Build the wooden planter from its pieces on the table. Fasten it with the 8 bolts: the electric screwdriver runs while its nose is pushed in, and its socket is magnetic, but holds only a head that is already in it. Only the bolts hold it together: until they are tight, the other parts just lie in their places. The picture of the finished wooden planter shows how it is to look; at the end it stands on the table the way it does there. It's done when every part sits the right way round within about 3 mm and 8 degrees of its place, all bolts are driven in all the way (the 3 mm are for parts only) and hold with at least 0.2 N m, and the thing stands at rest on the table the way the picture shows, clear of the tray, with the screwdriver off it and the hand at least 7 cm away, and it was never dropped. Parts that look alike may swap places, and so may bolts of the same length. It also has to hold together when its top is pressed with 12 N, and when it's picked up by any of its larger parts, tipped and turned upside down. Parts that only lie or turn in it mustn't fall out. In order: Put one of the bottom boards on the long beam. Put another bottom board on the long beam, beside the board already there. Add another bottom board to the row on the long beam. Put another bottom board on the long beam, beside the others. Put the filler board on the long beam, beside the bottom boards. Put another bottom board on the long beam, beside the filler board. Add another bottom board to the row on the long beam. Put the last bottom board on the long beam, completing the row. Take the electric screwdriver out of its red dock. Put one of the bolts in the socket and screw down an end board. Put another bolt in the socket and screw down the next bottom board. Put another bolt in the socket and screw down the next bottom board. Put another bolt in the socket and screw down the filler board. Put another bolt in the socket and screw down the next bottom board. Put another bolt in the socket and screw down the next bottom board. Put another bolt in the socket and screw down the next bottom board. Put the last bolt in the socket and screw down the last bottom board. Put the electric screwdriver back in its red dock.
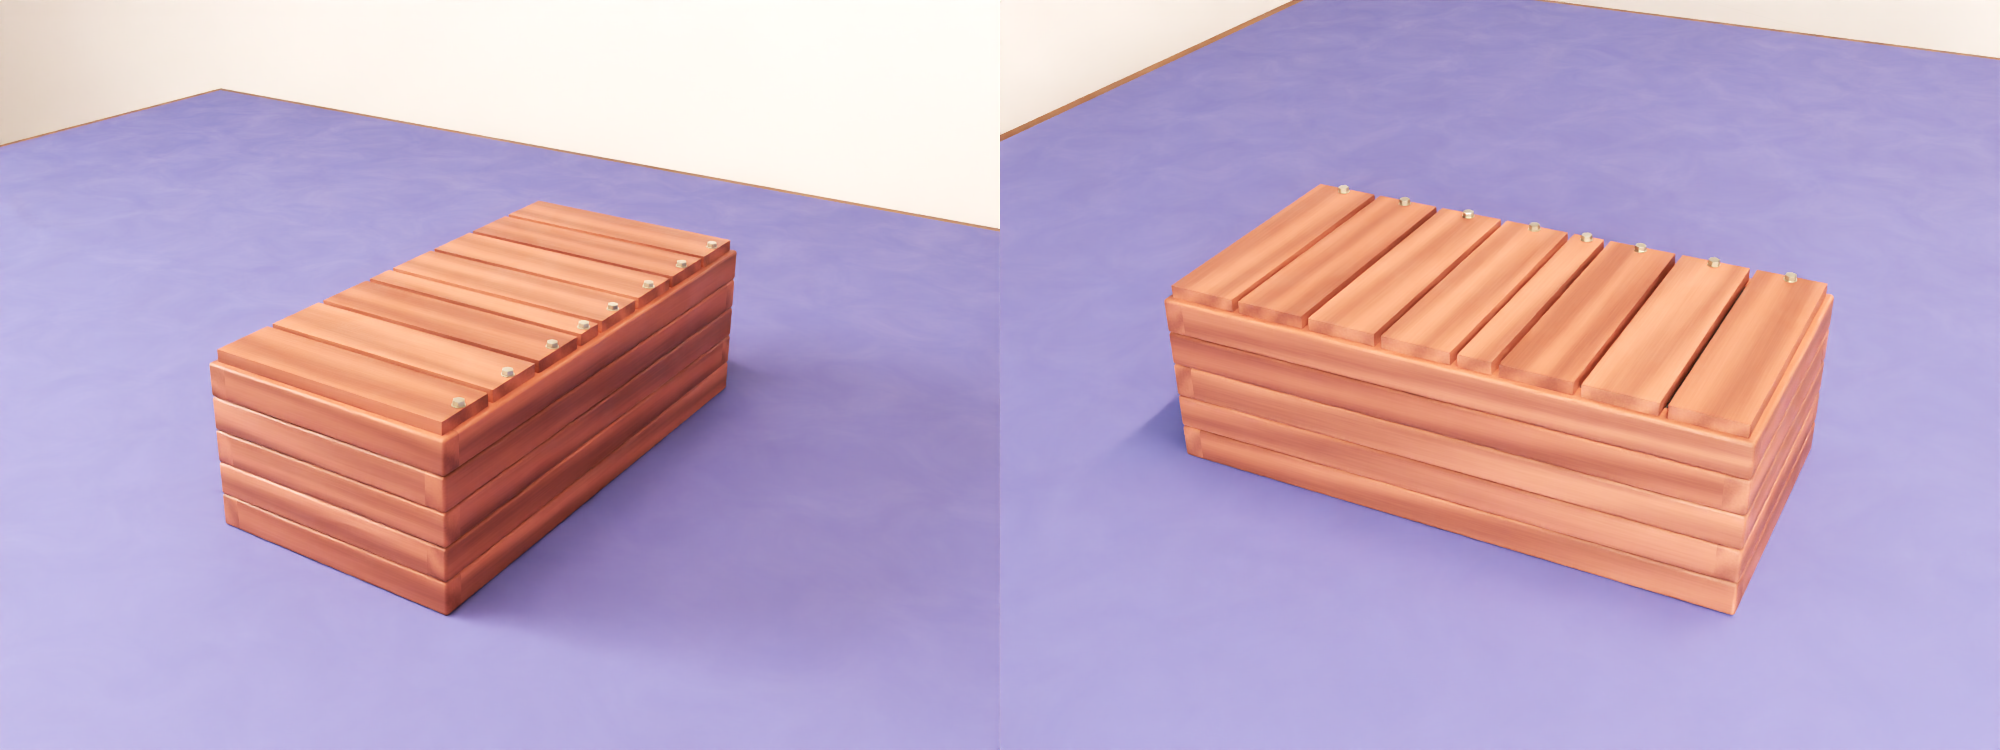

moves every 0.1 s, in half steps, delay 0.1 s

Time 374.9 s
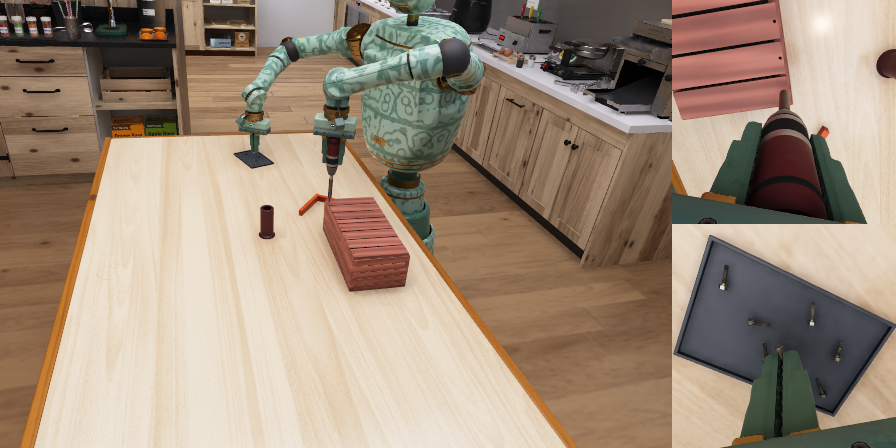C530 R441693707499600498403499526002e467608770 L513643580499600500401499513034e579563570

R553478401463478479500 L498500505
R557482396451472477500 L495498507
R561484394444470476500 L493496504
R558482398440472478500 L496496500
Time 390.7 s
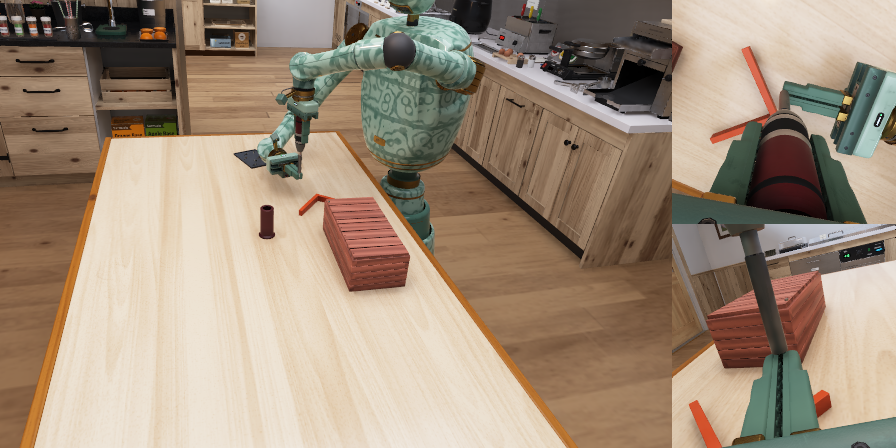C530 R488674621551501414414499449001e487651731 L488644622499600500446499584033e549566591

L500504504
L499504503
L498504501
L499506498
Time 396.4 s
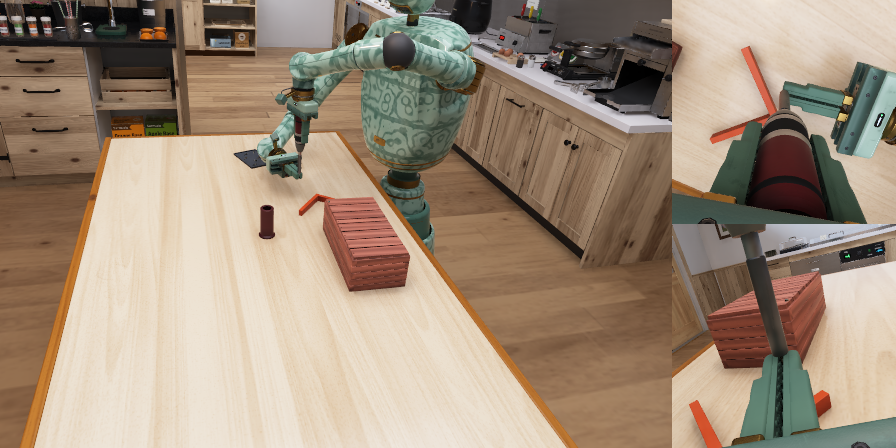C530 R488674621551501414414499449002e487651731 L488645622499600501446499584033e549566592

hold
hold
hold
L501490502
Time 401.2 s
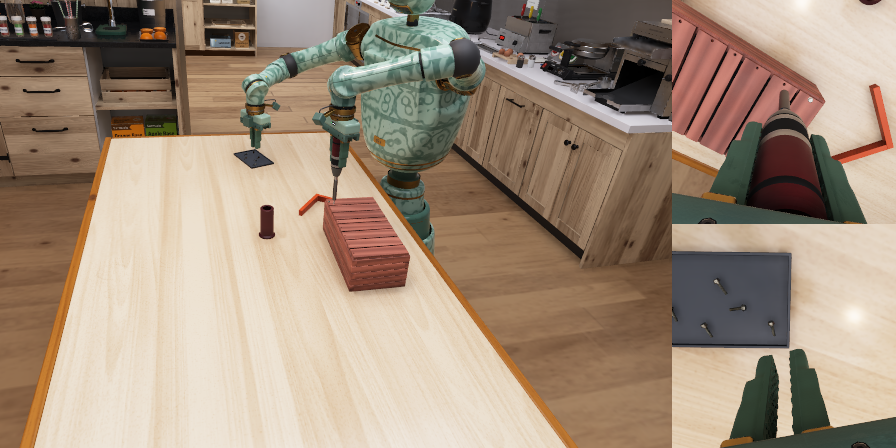C530 R442681692502600499577498437011e467621759 L516639571499600501447499585033e585562568

R447538579
R454542571500500500497
R468542549
R483540527499500503500
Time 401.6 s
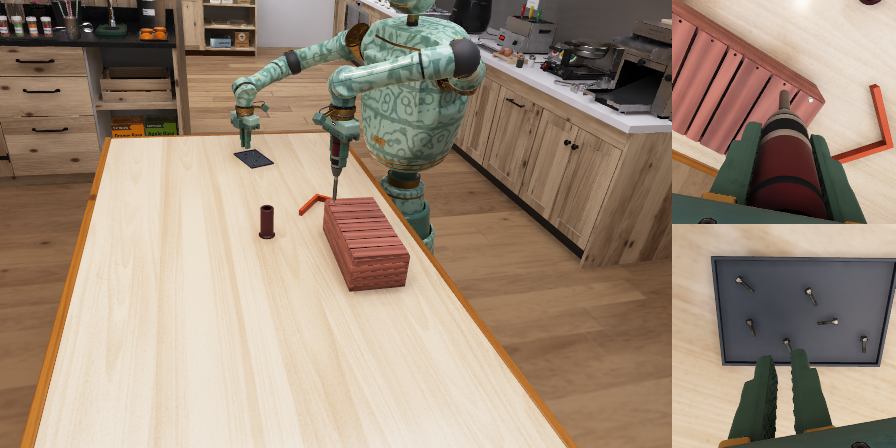C530 R431690709503600499577497437010e470620766 L516639571499600501447499584033e585562568

R495530512
hold
hold
R502498499500500500503
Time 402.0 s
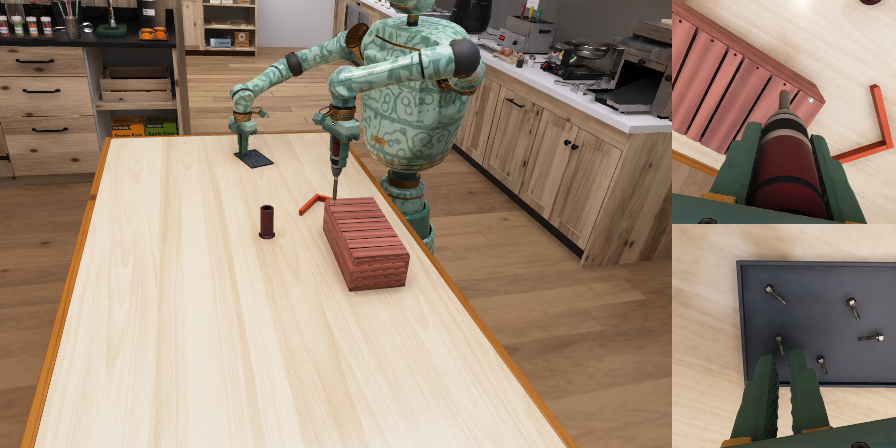C530 R428696712502600498577498437010e471622767 L516639570499600501447499584033e585562568

hold
R500498500500500500497
hold
hold
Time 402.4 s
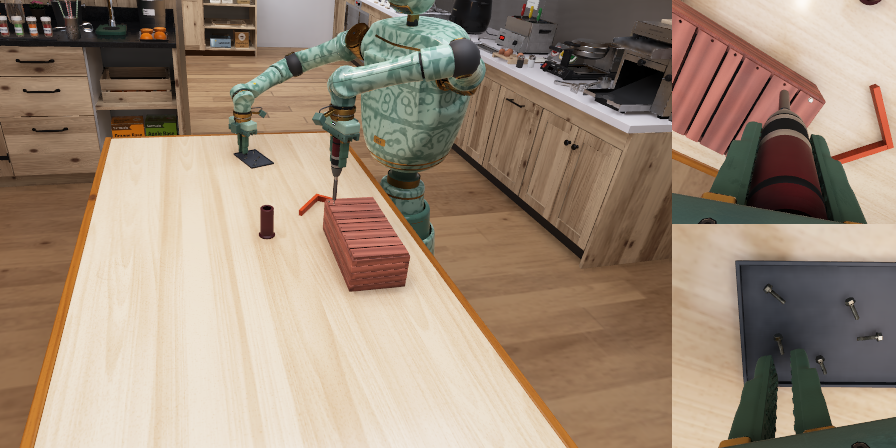C530 R428696712502600499577498437010e471622767 L516639570499600501447499585033e585562568

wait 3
R502500499500500500503
hold
R501500502500500500497
hold
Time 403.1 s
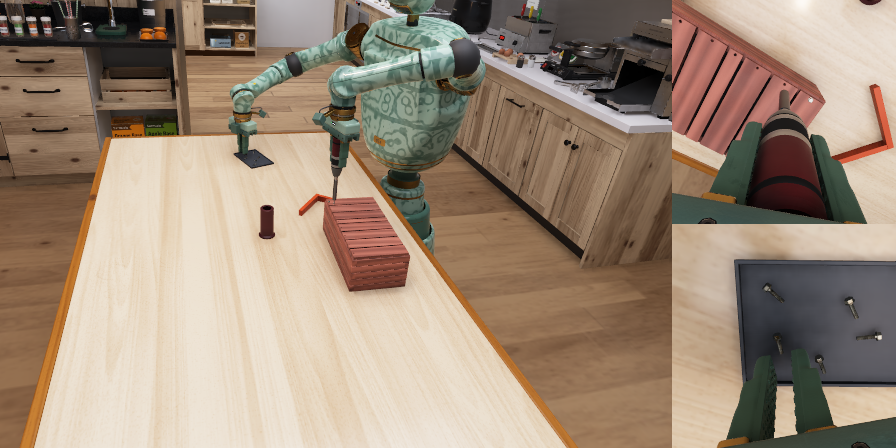C530 R428696712502600499577498436013e471622767 L516639570499600501447499585033e585562568

R501498502500500500497
hold
R500498500
hold
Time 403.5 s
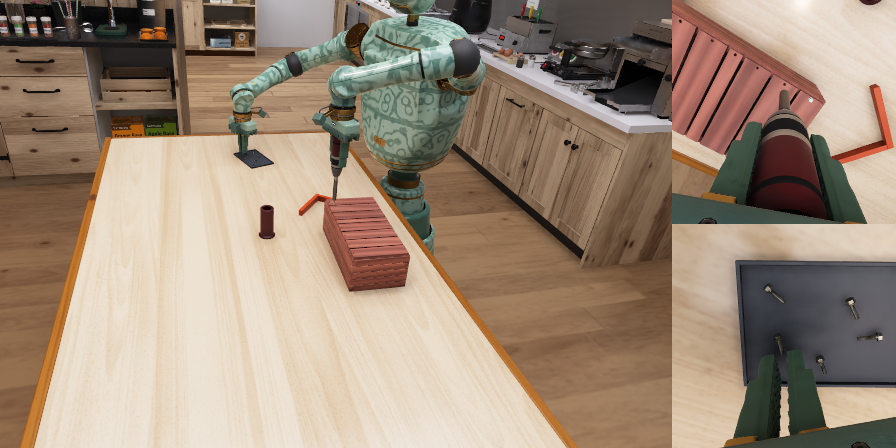C530 R428696712502600499577498437008e471622767 L516639570499600501447499585033e585562568

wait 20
R504506503 L499500498
R505512504500502500500 L495502496
R505514504 L495506496
R502512504 L497506499
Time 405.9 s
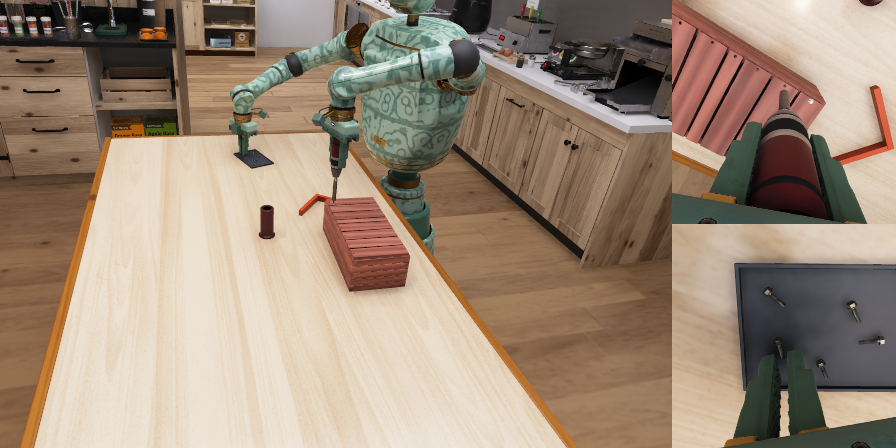C530 R429698713502600499577498436008e472623767 L515640570499600501446499584033e584563568

R501508502 L500506500
L501506502
L501506502
L501506502
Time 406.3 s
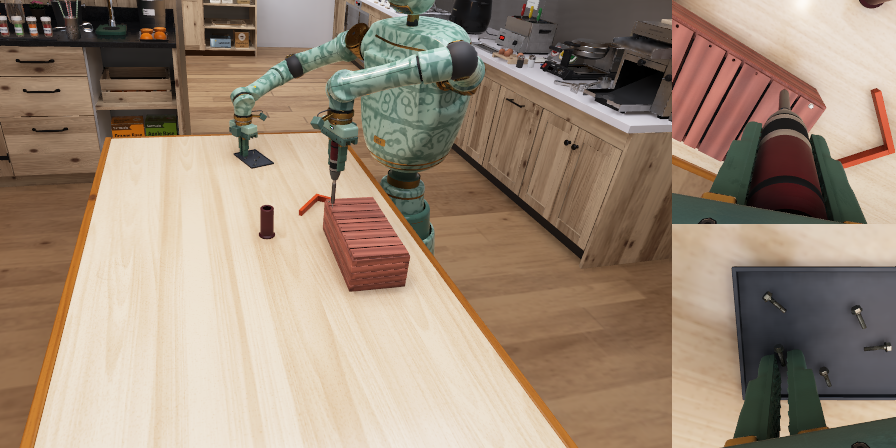C530 R429700713502600499577498436008e472623767 L515642570499600501446499584033e584564568

L502504499
L502502499
hold
L501498502
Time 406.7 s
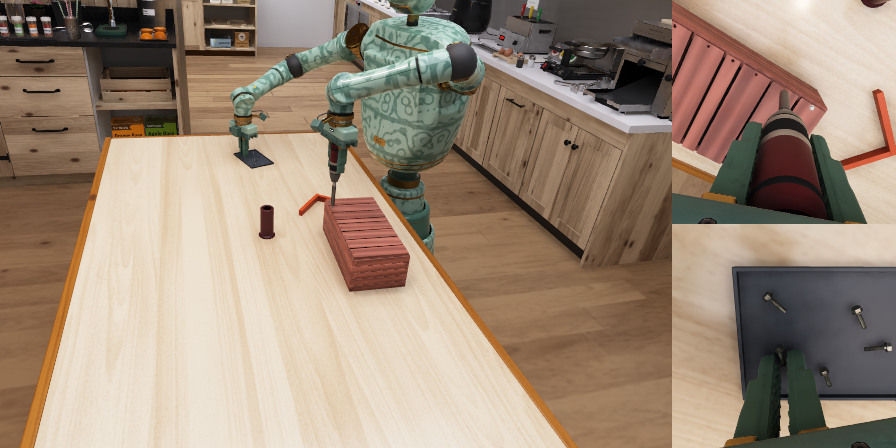C530 R429700713502600499577498436008e472623767 L515643570499600501447499585033e583565567

hold
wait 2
R500498500500500500497
hold
hold
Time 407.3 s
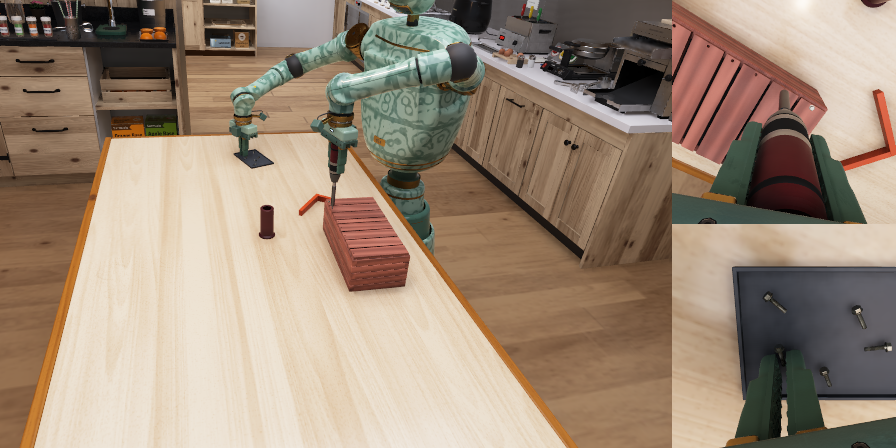C530 R429699713502600499577498436002e472623767 L515644570499600501447499585033e583565567

hold
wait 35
R506484499 L500500500
R511464496 L500506500
R534458484497488499500 L503508501
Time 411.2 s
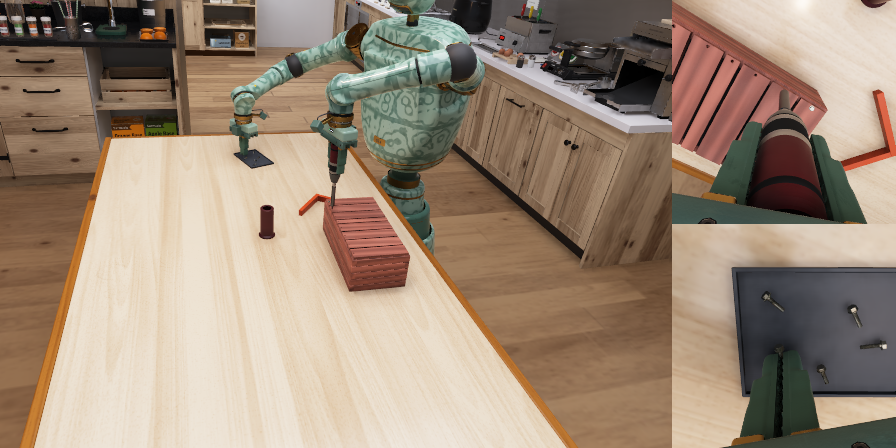C530 R430696712502600499577498436002e472621768 L515644570499600501447499585033e583565567

R561466469491472496500 L503508501
R575478462483450493500 L500506500
R574488460476432490500 L500508500
R571494459470420491500 L500508500
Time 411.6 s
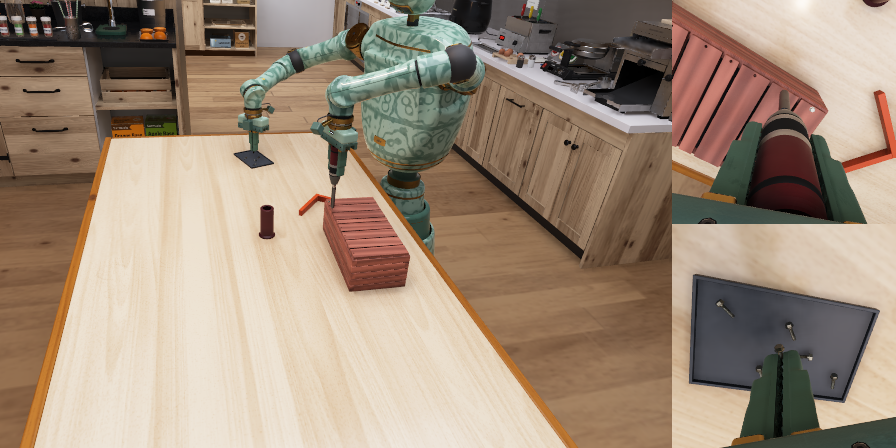C530 R442691706506599491591491459002e473619771 L515645570499600501447499585033e583566567

R567494464466418496500
R565492465464418501500 L502506499
R567492464462418505500
R564492463459422509500 L502508499
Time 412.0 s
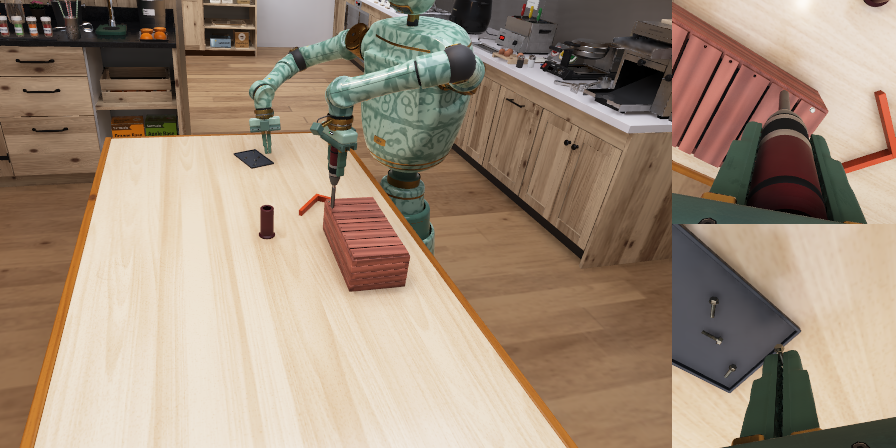C530 R455690698517595475597487520002e475618775 L515646570499600501447499585033e583566567

R563492461457424510500
R563492461455426513500
R563490461452426517500
R560490460451430522500 L500508500
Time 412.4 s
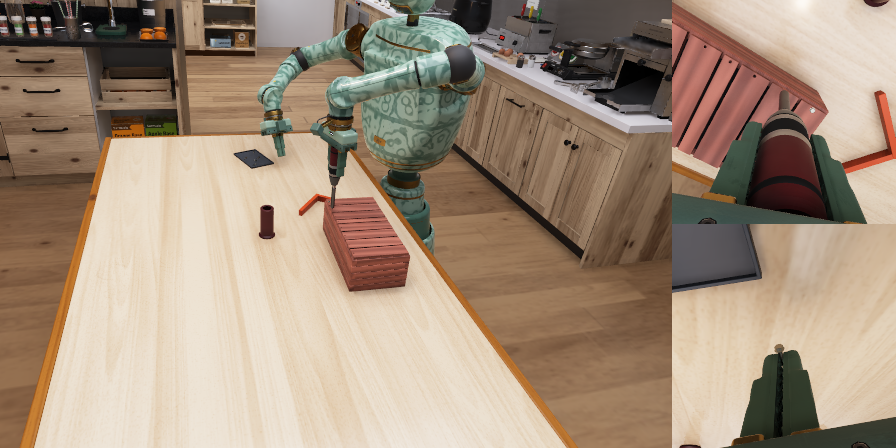C530 R469688689528587459571510569002e477619778 L515646570499600501447499585033e583566567

R558490457450434525500
R559490454446436527500
R556490451446438530500
R551488447443440533500
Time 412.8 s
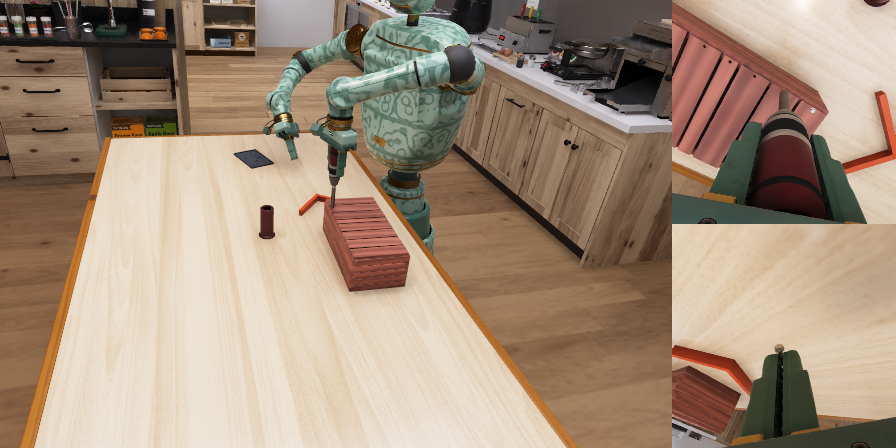C530 R483686678537573443521554582002e480624778 L515646570499600501447499584033e582566567

R545486444442444536500
R535486440441450539500
R530488438440454540500 L502508499
R525488436437456543500
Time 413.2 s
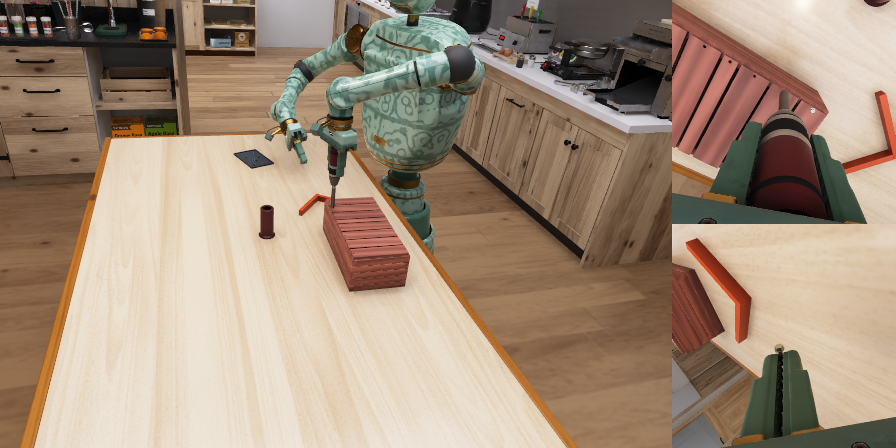C530 R491683667543559432479580556002e481630775 L515646570499600501447499584033e582566567

R519486435436460546500
R513486440445468541500 L500508500
R505490454458478532500
R500492463464484526500
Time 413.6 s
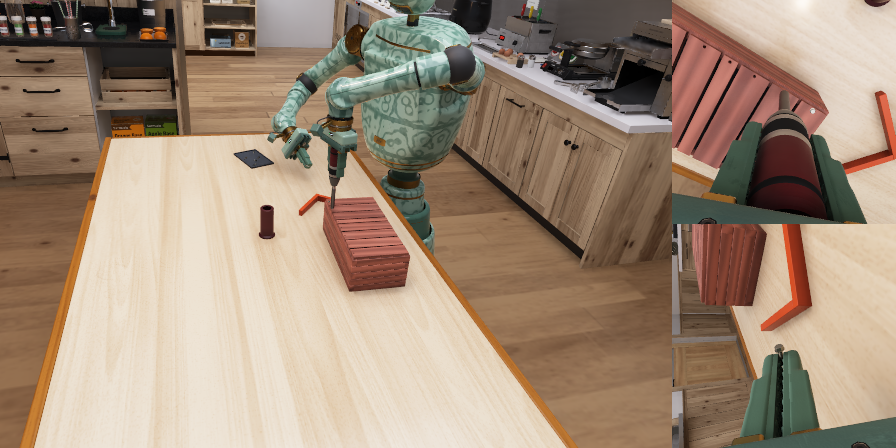C530 R494680654547542423444582511002e485640767 L515646570499600501447499584033e583566567

R502492467466486525500
R501492468466486525500
R497492465466488525500
R495492466466490525500
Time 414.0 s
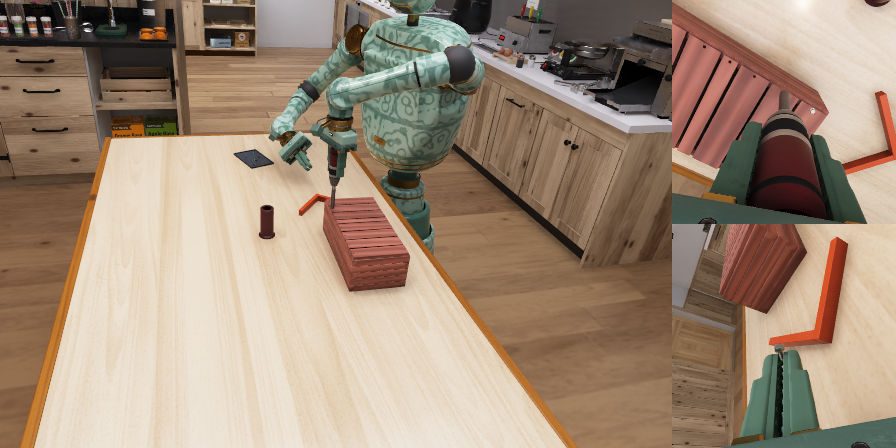C530 R494678647549531419430570485002e487646760 L515646570499600501446499584033e582566567

R495492466466490525500
R495490466467490527500
R493492467467492527500 L502508499
R492492468467494527500
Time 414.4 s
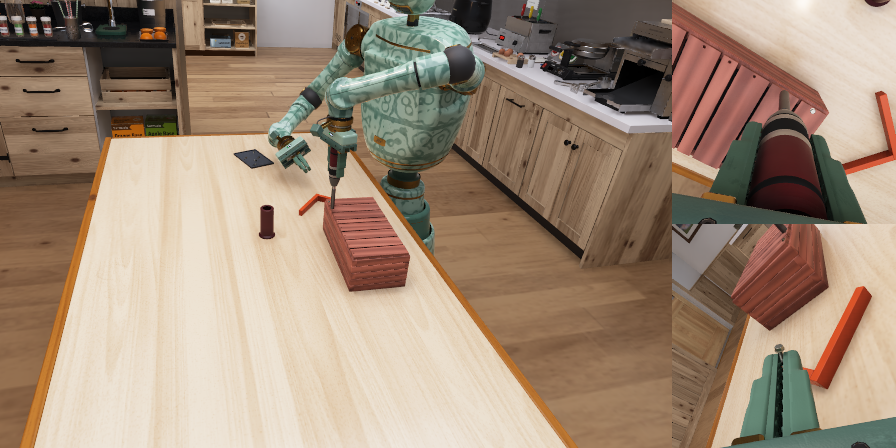C530 R493676639550519416419546462002e490651751 L515647570499600501446499584033e583567567

R492492468466496525500
R490492465468496524500
R488492461470496523500
R489492458470498525500
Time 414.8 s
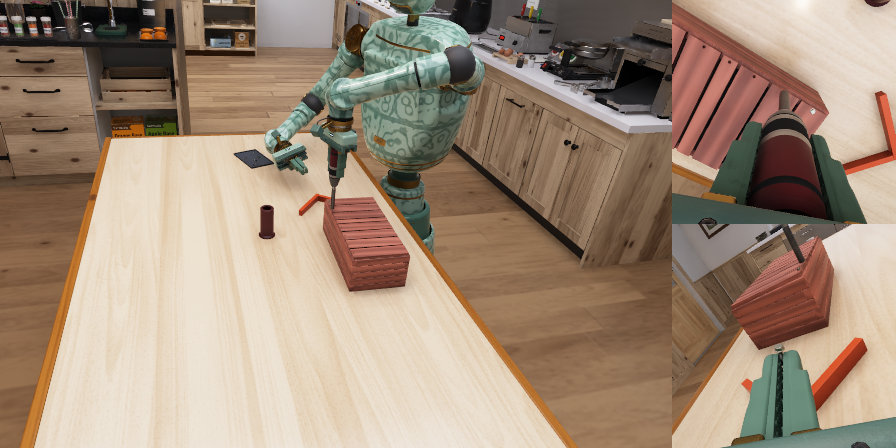C530 R491675632551508414415520451002e492654742 L515647570499600501446499584033e583567567

R489492458472500524500
R489494458478500519500
R488494457485500510500
R493496470494500506500
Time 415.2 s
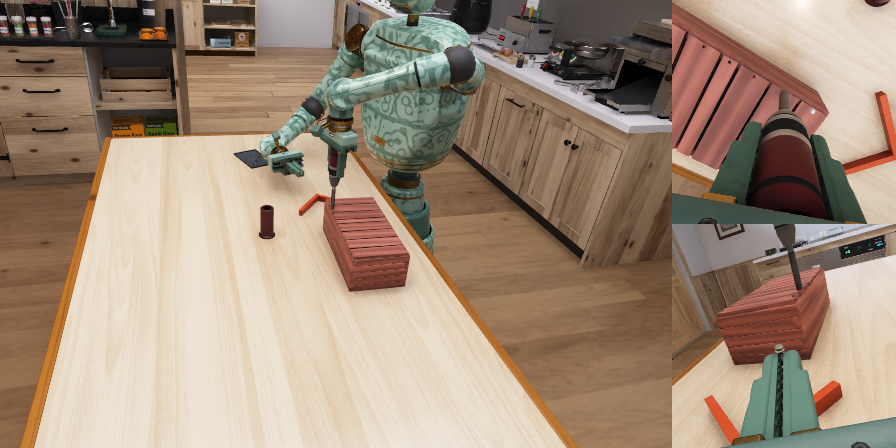C530 R489674624551501414414501449002e493655734 L515647570499600501446499584033e583567567

R498498488
hold
L500506500
L500508500
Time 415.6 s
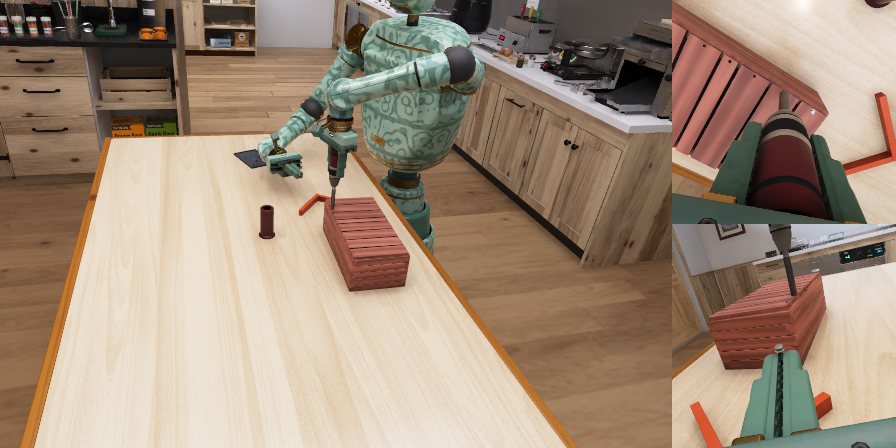C530 R488673621551501414414499449002e492655730 L515647570499600501446499584033e583567567

hold
hold
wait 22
L502502499
L503488501
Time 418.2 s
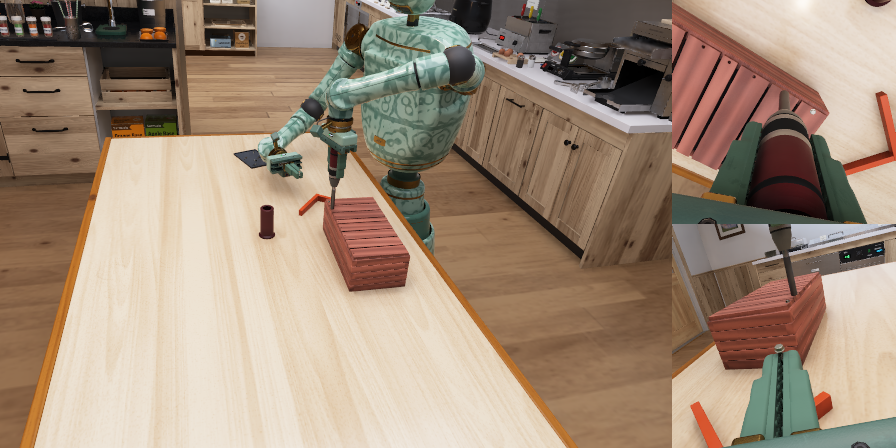C530 R489673621551501414414499449002e492655730 L515647570499600501446499584033e582567567

L500474504
L496462514
L488456532
R501498502 L474466562
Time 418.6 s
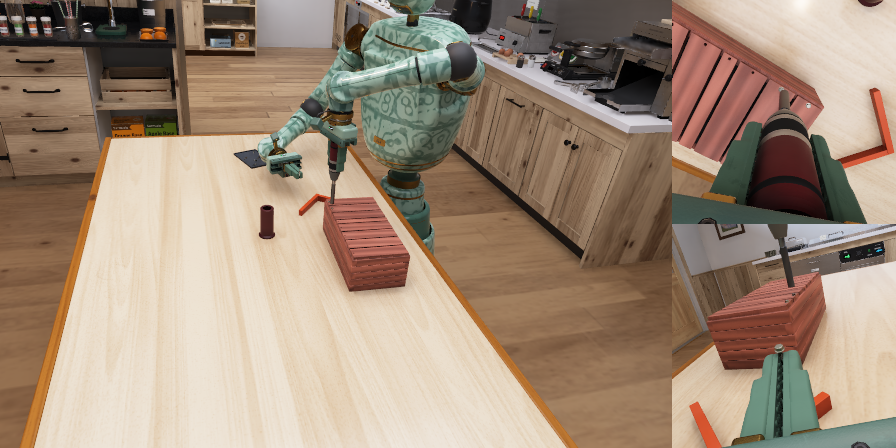C530 R488673621551501414414499449002e492655730 L514641571499600501447499584033e583564568

L462478585
L454484596e443482533
L453486598
L455484597
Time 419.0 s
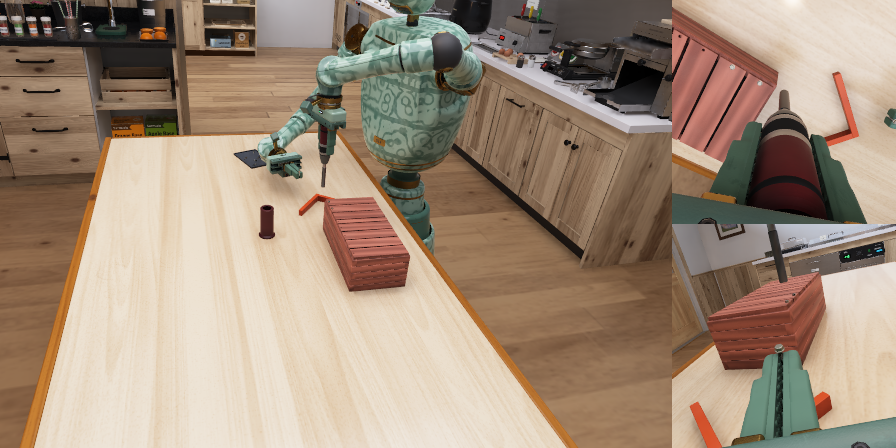C530 R488673621551501414414499449002e492655730 L506637589499600501447499585033e575561573

L454486596
L455486593
L457488592
L461494587
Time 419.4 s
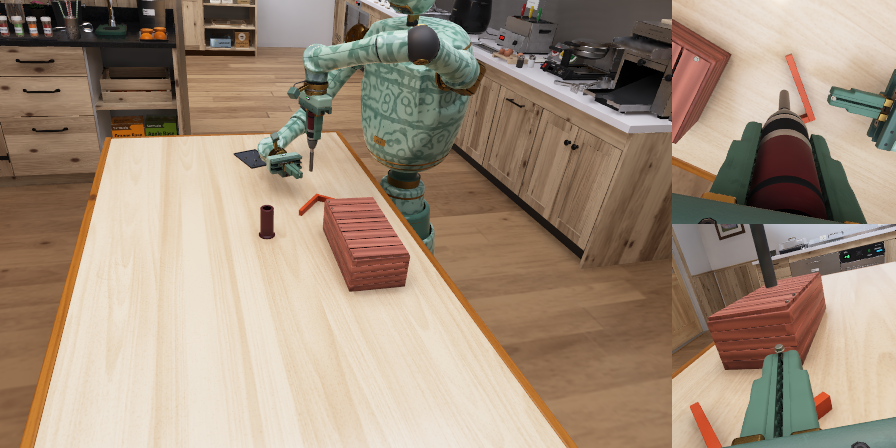C530 R488673621551501414414499449002e492655730 L496635609499600501447499585033e562559582

L467504573
L477518546
L489524522
L498516505
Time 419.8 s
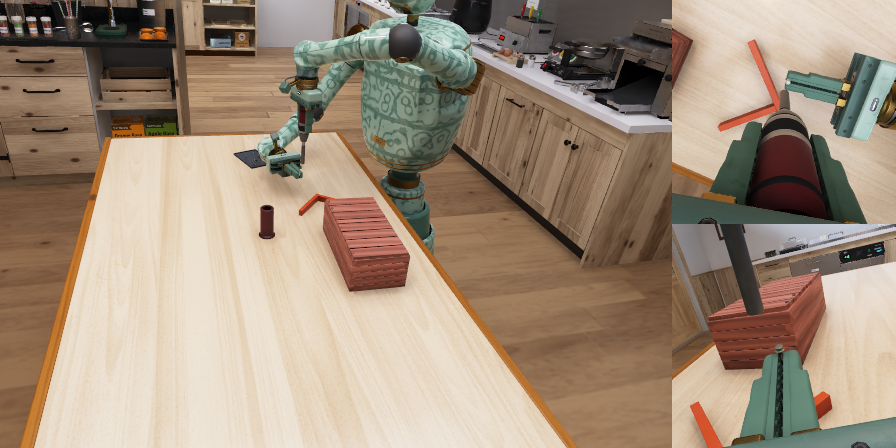C530 R488673621551501414414499449002e492655730 L490638623499600501446499584033e551561591

hold
hold
hold
hold
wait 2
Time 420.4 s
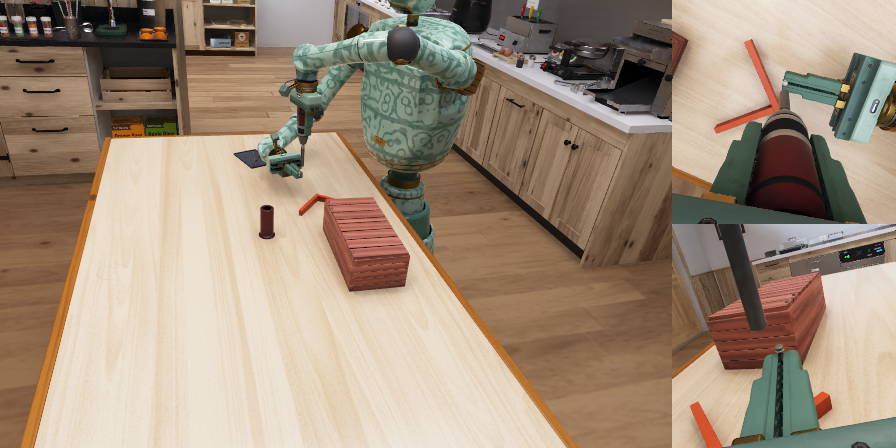C530 R488673621551501414414499449002e492655730 L490639623499600501447499584033e551562591

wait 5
L497504499
L490514494
L490522494
L494520497
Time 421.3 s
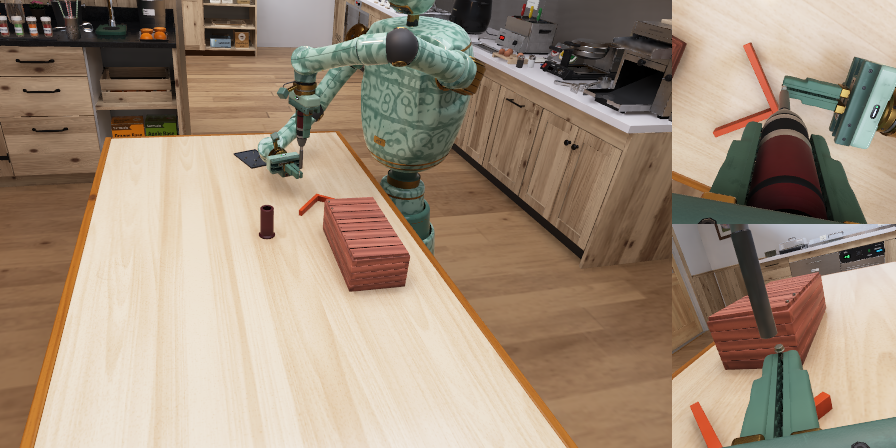C530 R488673621551501414414499449002e492655730 L488641622499600501447499585033e550563591

L499514498
L502510499
L502510499
R500492500497498499500 L502510499
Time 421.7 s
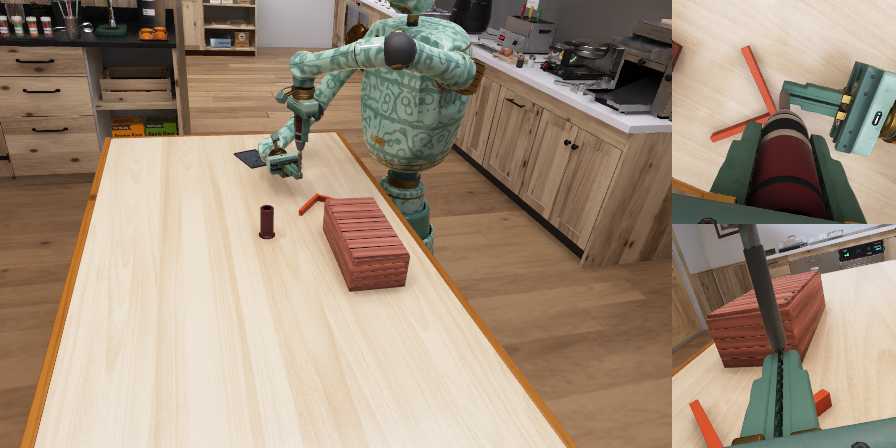C530 R488674621551501414414499449002e492655730 L488644622499600501447498584033e549565591

L503508501
L504506503
hold
L502504504
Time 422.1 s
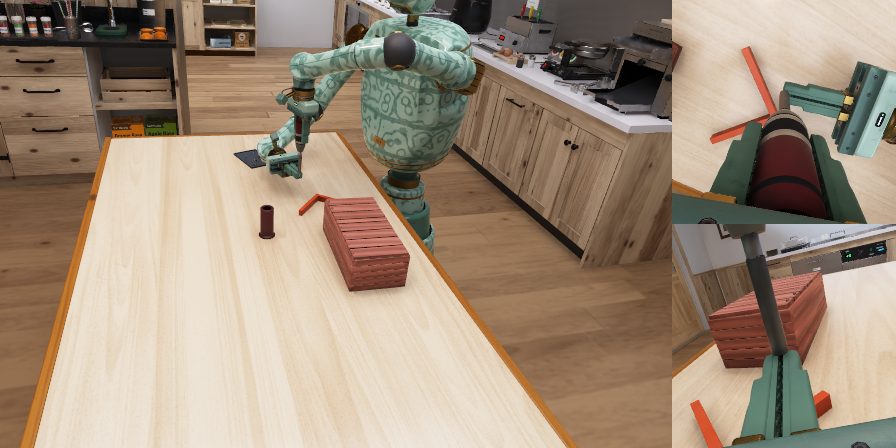C530 R488673621552501414414499448002e492655729 L488645621499600501446499584033e549566591

R502496499 L500504504
L499504503
L498504501
L498506501
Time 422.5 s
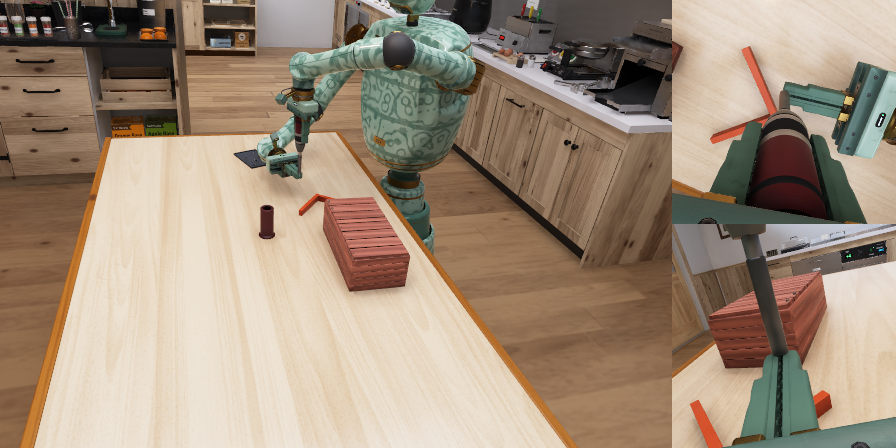C530 R488674621552501414414499448002e492655729 L488645622500600500446499584033e549566592

L500506500
L502506499
hold
L503506501
